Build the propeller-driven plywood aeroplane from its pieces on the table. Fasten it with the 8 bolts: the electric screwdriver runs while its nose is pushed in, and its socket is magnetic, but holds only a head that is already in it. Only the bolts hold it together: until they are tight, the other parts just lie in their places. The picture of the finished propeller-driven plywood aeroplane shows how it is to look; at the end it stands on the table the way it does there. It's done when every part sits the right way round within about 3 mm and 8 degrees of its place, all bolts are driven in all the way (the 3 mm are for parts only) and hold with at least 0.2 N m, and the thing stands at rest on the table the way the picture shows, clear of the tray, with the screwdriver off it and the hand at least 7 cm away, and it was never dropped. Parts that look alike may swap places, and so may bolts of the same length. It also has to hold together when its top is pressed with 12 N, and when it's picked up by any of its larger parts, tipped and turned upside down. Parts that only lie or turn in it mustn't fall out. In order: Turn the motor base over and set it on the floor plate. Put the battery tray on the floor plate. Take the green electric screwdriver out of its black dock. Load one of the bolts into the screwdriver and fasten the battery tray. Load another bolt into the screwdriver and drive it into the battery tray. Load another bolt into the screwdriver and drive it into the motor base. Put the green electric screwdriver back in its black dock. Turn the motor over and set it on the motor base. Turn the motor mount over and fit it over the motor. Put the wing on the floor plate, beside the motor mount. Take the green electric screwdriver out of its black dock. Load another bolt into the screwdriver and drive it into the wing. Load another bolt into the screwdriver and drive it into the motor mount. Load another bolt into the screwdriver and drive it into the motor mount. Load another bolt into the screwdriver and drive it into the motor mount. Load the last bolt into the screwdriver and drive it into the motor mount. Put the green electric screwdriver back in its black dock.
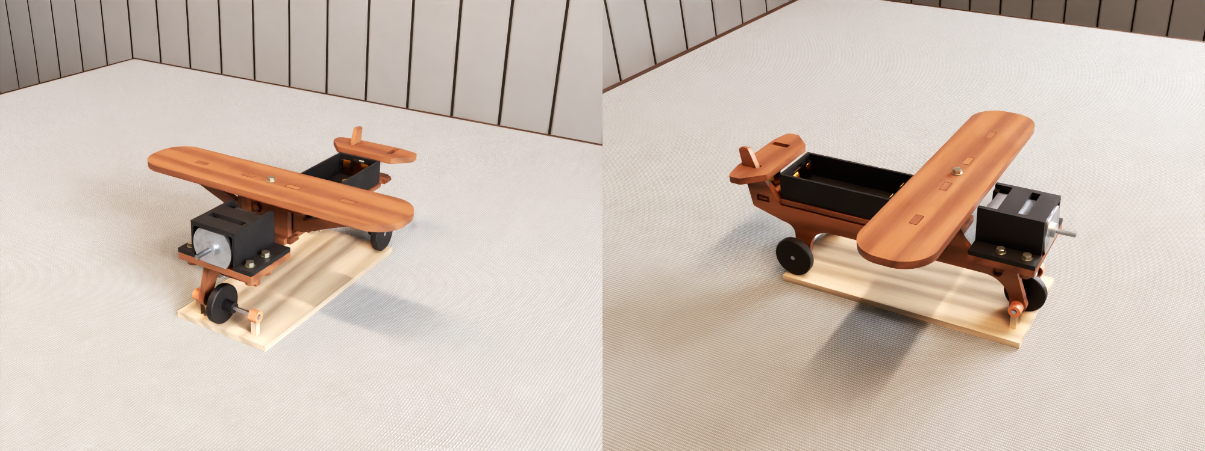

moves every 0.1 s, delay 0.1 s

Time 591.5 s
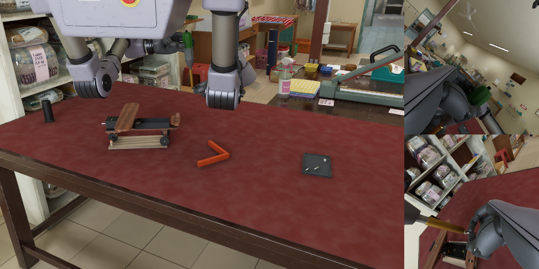C525 R490607573409537481491527596000t515539608i521551609m505544568r488541560l473538555e515577480 L486558566575507434434522428027t515475624i522433625m505433625r488434622l469438609e417576502

Li499519494r498503499
Li499519494r498503499
Li499519494r498503500
Li499519494r498503500
Li499519494r498503499
Li499519493r498504499
Li499519493r498504499
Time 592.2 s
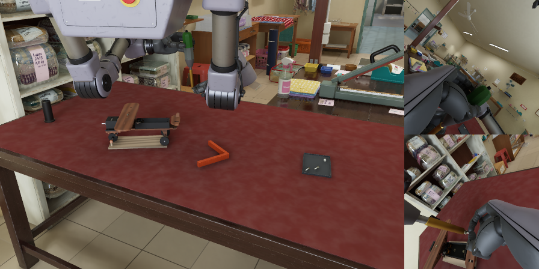C525 R490607573409537481491527596000t515539608i521551609m505544568r488541560l473538555e515577480 L486558566575507434434522428027t515475624i522433626m505433625r488434622l469438609e417576502

Li499519494r498503499
Li499519494r498503499
Li499519494r498503499
Li499519494r498503499
Li499519494r498503499
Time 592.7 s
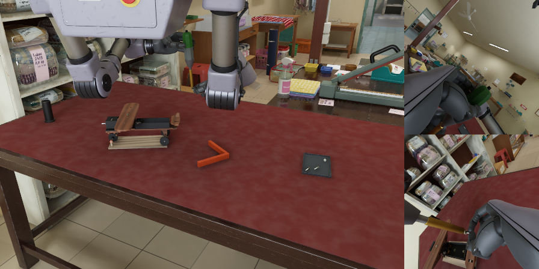C525 R490607573409537481491527596000t515539608i521551609m505544568r488541560l473538555e515577480 L486558566575507434434522428027t515475624i522433625m505433625r488434622l469438609e417576502

Li499519494r498503500
Li499519494r498502500
Li499519494r498503499
Li499519494r498504499
Li499519493r498503499
Li499519493r498503499
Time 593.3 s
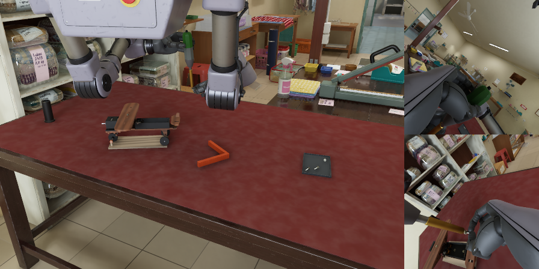C525 R490607573409537481491527596000t515539608i521551609m505544568r488541560l473538555e515577480 L486558566575507434434522428027t515475624i522433626m505433625r488434622l469438609e417576502

R499498501498500501500 Li499519494r498503499
R498496501496500501500 Li499519494r498503499
R498495501 Li499519494r498503500
R500497500 Li499519494r498502500
R501499500 Li499519494r498503499
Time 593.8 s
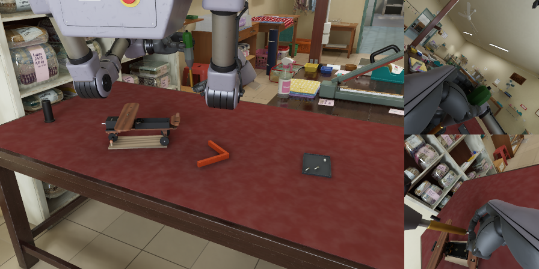C525 R490605573409535480491530595000t515539608i521551609m505544568r488541560l473538555e515576481 L486558566575507434434522428027t515475624i522433625m505433625r488434622l469438609e417576502

R502499500499500501500 Li499519494r498504499
R502499501499500502500 Li499519494r498503499
R502500501499499504500 Li499519493r498503499
R500501501498498510500 Li499519493r498503499
R498501500496498516500 Lt505467488i499519494r498503499
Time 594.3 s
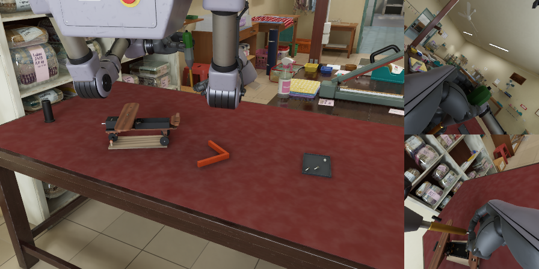C525 R490605573408533479489531595000t515539608i521551609m505544568r488541560l473538555e516576481 L486558566575508434434522428027t515475624i522433625m505433625r487434622l469438609e417576502

R497501500495498518500 Li499519494r498503500
R497502499495498516500 Li499519494r498502500
R498500500497498513500 Li499519494r498503499
R499500500498499509500 Li499519494r498504499
Li499519493r498503499
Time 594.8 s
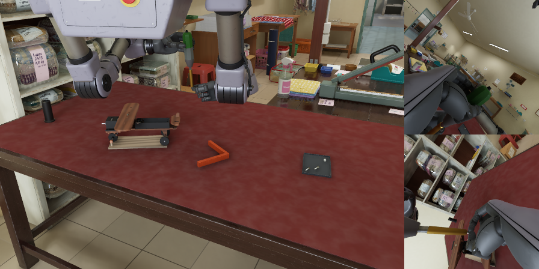C525 R489604573404504474476533592000t516539608i521551610m505544568r488541560l473538555e522574486 L486558566575508434434522428027t515475624i522433626m505433625r488434622l469438609e417576502

Li499519493r498503500
R499500500500500500500 Li499519494r498503500
Li499519494r498503499
Li499519494r498504499
R500500500 Li499519493r498504499
Li499519494r498503499
Li499519494r498503499
Li499519494r498503499
